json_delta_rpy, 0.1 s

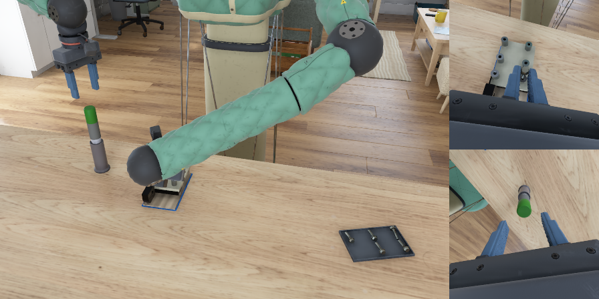R 557 -268 265, 0 0 -100, 94 -34 0, 56. L 623 -12 90, -77 -8 -63, -6 100 -6, 14. Base. Camera 1413 334 721, -81 -21 -55, -24 97 0

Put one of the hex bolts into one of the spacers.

{"left": {"position": {"x": -0.3, "y": 0.1, "z": -1.4}, "grip": 0.08}}
